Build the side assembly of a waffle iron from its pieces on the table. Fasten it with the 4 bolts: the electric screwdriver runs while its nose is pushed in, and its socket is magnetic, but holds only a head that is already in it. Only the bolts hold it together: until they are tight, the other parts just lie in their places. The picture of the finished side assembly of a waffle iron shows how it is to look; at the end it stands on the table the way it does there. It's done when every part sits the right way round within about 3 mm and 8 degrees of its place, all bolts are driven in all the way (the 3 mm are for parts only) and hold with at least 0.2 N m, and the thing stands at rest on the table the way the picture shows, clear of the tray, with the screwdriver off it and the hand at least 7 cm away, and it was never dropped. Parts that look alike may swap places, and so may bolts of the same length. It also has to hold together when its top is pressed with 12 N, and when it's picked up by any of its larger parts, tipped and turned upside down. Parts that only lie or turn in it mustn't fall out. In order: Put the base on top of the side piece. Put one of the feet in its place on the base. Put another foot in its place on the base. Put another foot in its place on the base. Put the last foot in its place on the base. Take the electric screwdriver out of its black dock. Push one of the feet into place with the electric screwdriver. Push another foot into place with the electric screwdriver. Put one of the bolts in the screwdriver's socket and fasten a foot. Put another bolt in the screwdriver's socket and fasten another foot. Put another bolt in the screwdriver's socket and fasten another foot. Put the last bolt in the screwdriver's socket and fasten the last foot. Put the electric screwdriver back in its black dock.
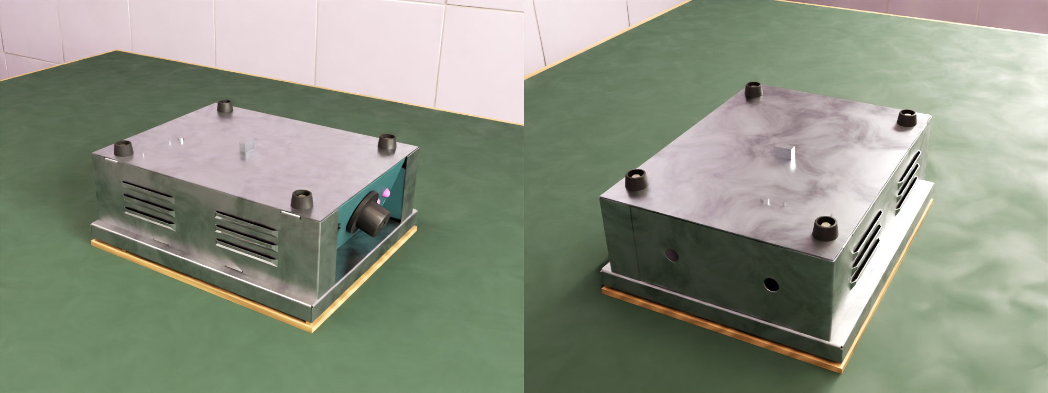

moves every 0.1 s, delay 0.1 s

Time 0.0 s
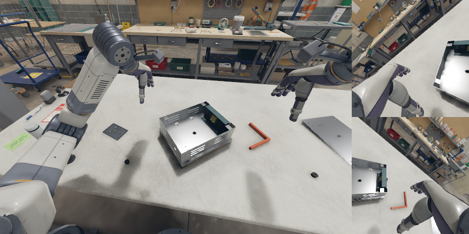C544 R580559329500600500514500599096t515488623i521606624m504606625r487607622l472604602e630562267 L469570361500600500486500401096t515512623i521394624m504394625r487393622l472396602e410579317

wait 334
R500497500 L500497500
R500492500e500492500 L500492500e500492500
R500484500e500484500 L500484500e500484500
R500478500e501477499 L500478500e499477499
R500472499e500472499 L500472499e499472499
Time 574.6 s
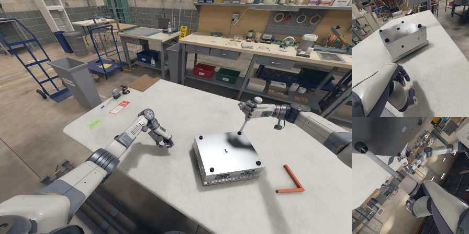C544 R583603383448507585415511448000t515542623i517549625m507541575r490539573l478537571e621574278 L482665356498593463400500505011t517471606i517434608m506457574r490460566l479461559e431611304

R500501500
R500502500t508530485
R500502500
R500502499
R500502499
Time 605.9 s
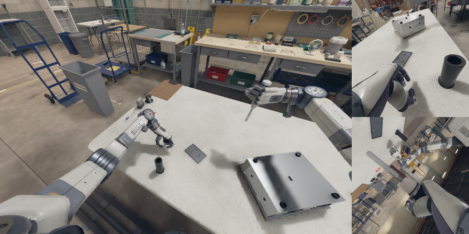C544 R583582384448506585415511448000t516541623i517549625m507541575r490539573l478538571e621577276 L482665356498593463400500505011t517471606i517434608m506457574r490460566l479461559e431611304

hold
hold
hold
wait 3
R496499495501499499500
R490498486504496499500
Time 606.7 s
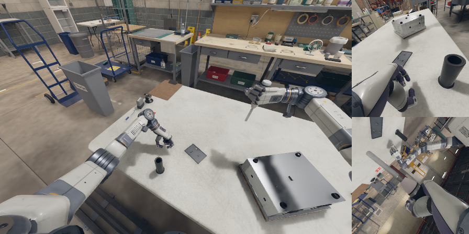C544 R582582383448506585416511448000t516541623i517549625m507541575r490539573l478538571e621577276 L482665356498593463400500505011t517471606i517434608m506457574r490460566l479461559e431611304

R482501474508493498500
R475508464512490497500
R470515459514488496500
R468519458515487497500
R468520460515487497500
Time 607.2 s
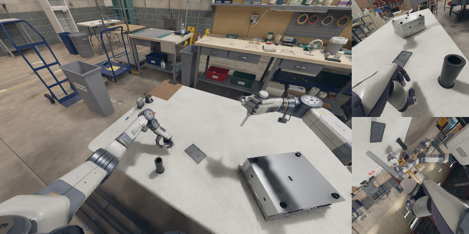C544 R570586367435492576425526439000t516541623i517549625m507541575r490539573l478538571e625584265 L482665356498593463400500505011t517471606i517434608m506457574r490460566l479461559e431611304

R468523461515487497500
R469524461514487496500 L505498499501502500500t500499500i500501500
R468525461514487496500 L514496498503504499500t501497499i501504499m500500498r500500498l500500499
R469525461514487496500 L528493496506508498500t501496499m500500497r500500497l500500497
R470526461514487496500 L539492495508511497500m500500497
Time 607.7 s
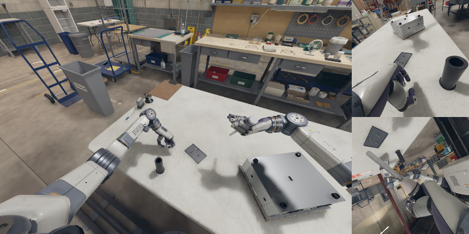C544 R555598347421479557440546434000t516541623i517549625m507541575r490539573l478538571e626591257 L487664356497594466401501511007t518469606i518437607m506457573r490460565l479461558e433612304

R471526462514488496500 L546493494509513497500t500497499i500502499m500500497r500500497l501500497
R470526462514488497500 L548494494510514497500i500502499m500500497r500500497l501499498
R470526463514488497500 L548497495510514496500t500498500m500500497l501499498
R469527463513488496500 L548498495510514496500i500502500m500500497r500500497l500500498
R469528463513488496500 L549502496510513496500t500498500m500500497l500500498
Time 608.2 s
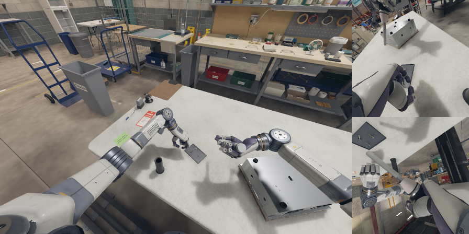C544 R540611328410472534456564437000t516541623i517549625m507541575r490539573l478538571e624597251 L510662354496598482406502533002t518465605i518440606m506457568r490460561l479460554e447610306

R470528463514488496500e496509495 L549504496510513496500i500502500r500499498
R471528462514488496500 L545508497509512497500t500502501i500498501m500500506r500500506l500501505
R471529463514488496500 L539511497508511497500e530487505
R469530463513488496500 L531512498507509498500m500500503r500500505e523485506
R469530464513489496500 L521513498505506498500i500500501m500500502r500500502l500500502
